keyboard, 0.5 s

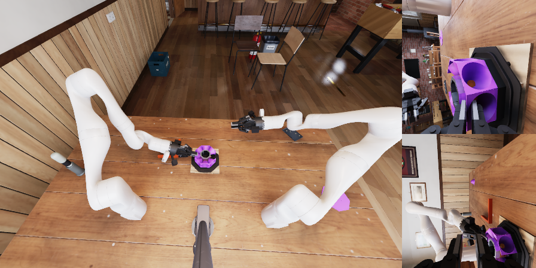R 199 636 563, -98 18 5, 18 98 -1, 18. L -46 742 438, 91 41 -3, -41 91 3, 6. Camera 819, 0 79 62, 100 0 0

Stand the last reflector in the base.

L> z11
